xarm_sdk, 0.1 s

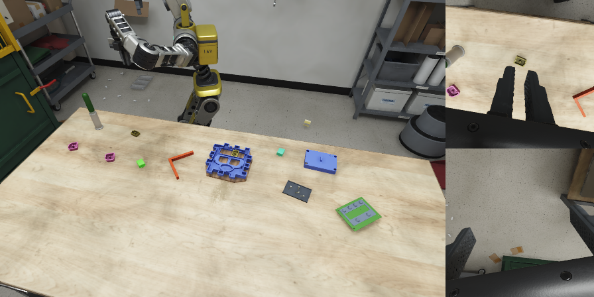R 301 -267 466, -1 0 -100, 0 100 0, 110. L 345 207 369, 0 0 -100, -89 46 0, 13. Base. Camera 30 1474 983, -9 -70 -71, -99 13 0
right.set_servo_cartesian([301.5, -266.7, 466.2, -179.9, -0.4, -179.7])
right.set_gripper_position(850)
left.set_servo_cartesian([344.9, 207.4, 369.2, -179.9, -0.2, -117.2])
left.set_gripper_position(102)
base.move(0.0, 0.0, 0.0)

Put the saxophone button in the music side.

right.set_servo_cartesian([301.6, -266.6, 466.3, -179.9, -0.4, -179.8])
left.set_servo_cartesian([359.5, 241.8, 343.2, -179.9, -0.2, -106.7])
base.move(-0.1, -0.1, 0.0)
